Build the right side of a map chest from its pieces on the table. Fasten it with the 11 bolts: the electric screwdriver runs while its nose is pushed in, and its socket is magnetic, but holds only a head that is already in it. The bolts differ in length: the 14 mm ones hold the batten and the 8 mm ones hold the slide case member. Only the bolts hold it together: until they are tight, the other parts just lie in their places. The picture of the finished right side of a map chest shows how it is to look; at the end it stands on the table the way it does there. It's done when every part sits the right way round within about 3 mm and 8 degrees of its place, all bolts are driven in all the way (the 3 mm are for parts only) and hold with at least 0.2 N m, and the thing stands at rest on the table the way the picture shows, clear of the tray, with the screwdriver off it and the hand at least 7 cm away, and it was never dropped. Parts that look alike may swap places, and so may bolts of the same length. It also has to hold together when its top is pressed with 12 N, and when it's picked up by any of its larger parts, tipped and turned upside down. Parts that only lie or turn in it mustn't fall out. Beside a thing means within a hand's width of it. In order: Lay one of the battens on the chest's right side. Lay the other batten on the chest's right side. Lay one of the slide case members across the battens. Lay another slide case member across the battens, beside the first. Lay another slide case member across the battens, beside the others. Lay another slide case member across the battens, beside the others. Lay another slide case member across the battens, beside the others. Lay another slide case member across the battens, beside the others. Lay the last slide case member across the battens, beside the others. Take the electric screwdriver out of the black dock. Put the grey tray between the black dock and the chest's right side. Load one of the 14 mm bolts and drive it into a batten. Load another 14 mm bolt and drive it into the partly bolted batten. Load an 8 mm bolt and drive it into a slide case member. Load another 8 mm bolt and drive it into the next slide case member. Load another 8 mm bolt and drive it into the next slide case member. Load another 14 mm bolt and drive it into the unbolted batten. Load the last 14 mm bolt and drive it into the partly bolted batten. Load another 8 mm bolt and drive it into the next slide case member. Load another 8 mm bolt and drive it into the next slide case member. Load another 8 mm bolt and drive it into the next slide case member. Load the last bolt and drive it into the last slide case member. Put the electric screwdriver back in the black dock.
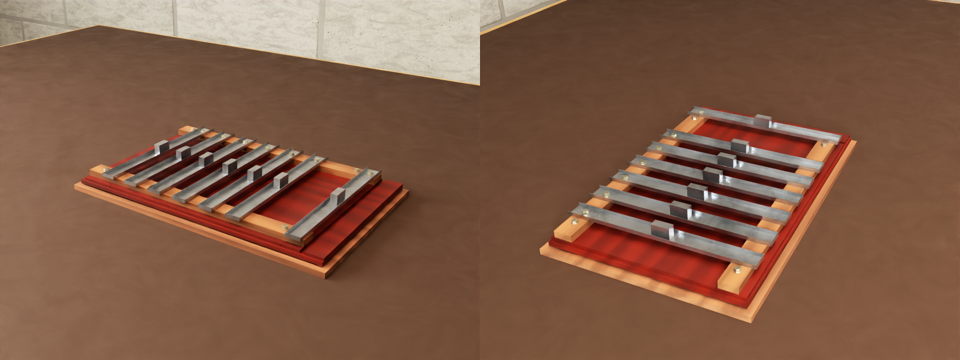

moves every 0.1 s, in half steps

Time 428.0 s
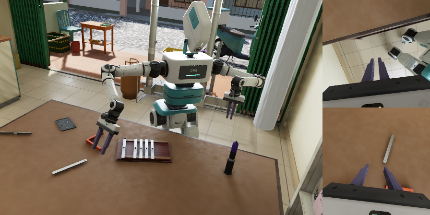C528 R433717524466587464422496563063e433636617 L638700617500600499410500543015e691647667

R402500460488526505500
R409500462488522505503
R423498469488518505500
R443498478490514504500
R470498489
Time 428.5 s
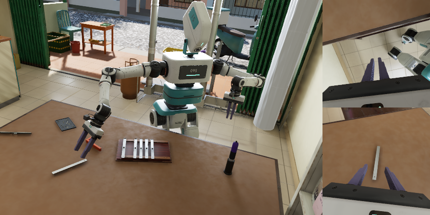C528 R412717516457582463435500576066e435639613 L638700617500600499410500543015e691647667

R493500498498502501500
hold
hold
hold
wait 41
R499504498500500500492
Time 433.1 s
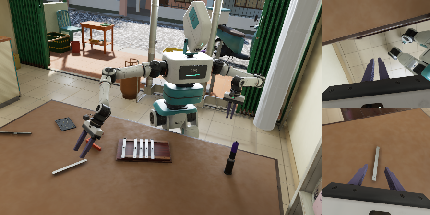C528 R412717516457582463435500576066e435639613 L638700617500600499410500543015e691647667

R495516494
R489530491
R485538489
R485542486500498500492
R488540489
